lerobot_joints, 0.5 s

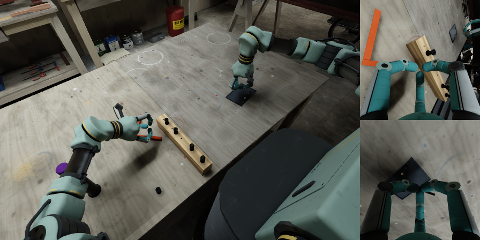R joints 62 52 -63 93 -144 116 150, 509 -346 81, 0 2 -100, 88 47 1, 5, tips 0 -11 131, 9 5 132, -9 5 132. L joints 63 40 -72 80 -85 65 -79, 573 108 94, 9 -76 -64, 8 -64 77, 12, tips 0 14 133, 12 -7 132, -12 -7 132. Torso joints 339. Base. Camera 151 245 661, 51 -35 -78, -61 -79 -5
{"right_j1.pos": 62.4, "right_j2.pos": 52.5, "right_j3.pos": -62.8, "right_j4.pos": 93.3, "right_j5.pos": -144.3, "right_j6.pos": 116.2, "right_j7.pos": 149.6, "right_grip.pos": 3, "right_thumb_x.pos": 0.0, "right_thumb_y.pos": -11.1, "right_thumb_z.pos": 131.4, "right_index_x.pos": 9.1, "right_index_y.pos": 4.8, "right_index_z.pos": 132.3, "right_middle_x.pos": -8.5, "right_middle_y.pos": 4.7, "right_middle_z.pos": 131.8, "left_j1.pos": 63.1, "left_j2.pos": 40.4, "left_j3.pos": -72.0, "left_j4.pos": 79.8, "left_j5.pos": -85.1, "left_j6.pos": 64.6, "left_j7.pos": -78.9, "left_grip.pos": 8, "left_thumb_x.pos": 0.0, "left_thumb_y.pos": 14.0, "left_thumb_z.pos": 132.6, "left_index_x.pos": 12.1, "left_index_y.pos": -6.9, "left_index_z.pos": 132.1, "left_middle_x.pos": -12.2, "left_middle_y.pos": -6.6, "left_middle_z.pos": 132.1, "t1.pos": 338.6, "forward.pos": 0.0, "left.pos": 0.0, "turn_left.pos": 0.0}

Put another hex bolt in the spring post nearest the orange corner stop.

{"right_j1.pos": 67.9, "right_j2.pos": 50.3, "right_j3.pos": -68.9, "right_j4.pos": 94.3, "right_j5.pos": -134.5, "right_j6.pos": 109.4, "right_j7.pos": 107.8, "right_grip.pos": 0, "right_thumb_x.pos": 0.0, "right_thumb_y.pos": -6.7, "right_thumb_z.pos": 128.4, "right_index_x.pos": 6.1, "right_index_y.pos": 1.8, "right_index_z.pos": 130.3, "right_middle_x.pos": -5.5, "right_middle_y.pos": 0.6, "right_middle_z.pos": 128.8, "left_j1.pos": 63.1, "left_j2.pos": 40.4, "left_j3.pos": -72.1, "left_j4.pos": 80.0, "left_j5.pos": -85.2, "left_j6.pos": 64.5, "left_j7.pos": -78.8, "left_grip.pos": 8, "left_thumb_x.pos": 0.0, "left_thumb_y.pos": 13.6, "left_thumb_z.pos": 132.2, "left_index_x.pos": 12.3, "left_index_y.pos": -7.0, "left_index_z.pos": 132.3, "left_middle_x.pos": -12.4, "left_middle_y.pos": -6.8, "left_middle_z.pos": 132.3, "t1.pos": 338.6, "forward.pos": 0.0, "left.pos": 0.0, "turn_left.pos": 0.0}
